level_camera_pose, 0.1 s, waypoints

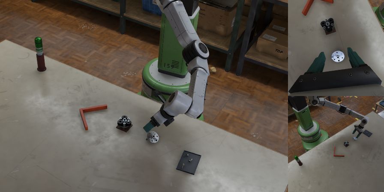R 98 1257 1365, -41 85 33, 63 1 77, 72. Base. Camera 1349, 3 63 78, 100 -5 0
R525814591459585533563501577072 B500500500

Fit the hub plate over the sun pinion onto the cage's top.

R525815591454582534560500580072
